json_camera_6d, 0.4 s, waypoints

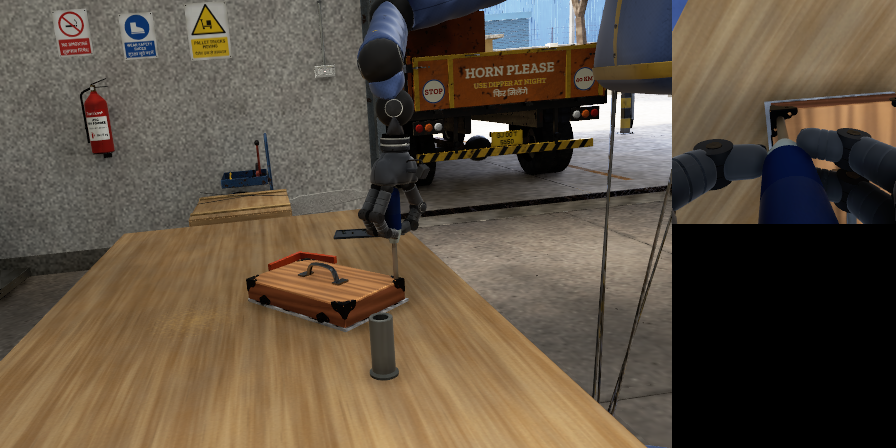R 124 24 1231, 2 98 21, -79 15 -60, 19, tips 0 -22 157, 15 18 159, -15 22 159. Base. Camera 1222, -8 -97 -23
{"arm": {"position": [0.124, 0.024, 1.231], "rotation": [0.616, 0.152, -0.773, -0.788, 0.149, -0.598], "gripper": 0.019, "thumb": [0.000, -0.022, 0.157], "index": [0.015, 0.018, 0.159], "middle": [-0.015, 0.022, 0.159]}, "base": [0.000, 0.000, 0.000]}

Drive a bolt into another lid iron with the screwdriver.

{"arm": {"position": [0.125, 0.027, 1.232], "rotation": [0.612, 0.153, -0.776, -0.791, 0.149, -0.594], "gripper": 0.004, "thumb": [0.000, -0.008, 0.150], "index": [0.015, 0.009, 0.156], "middle": [-0.015, 0.006, 0.152]}, "base": [0.000, 0.000, 0.000]}
